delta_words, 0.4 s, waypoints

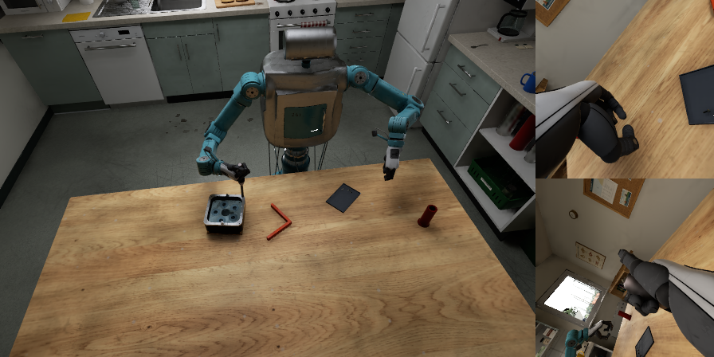R -80 876 861, 93 -27 26, 30 11 -95, 0, tips 67 95 79, 21 31 70, 5 32 60. L 481 1000 897, 0 100 0, 14 0 99, 6, tips 18 -32 107, 18 -62 108, 6 -44 74. Base. Camera 1902, -2 75 67, 100 3 0

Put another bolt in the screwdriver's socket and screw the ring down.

R down 4 near 1 tipaway 1 tipright 1t497501501i501501495m501503497 L right 0 tipaway 0 close 1t500500499i500501500m500500500
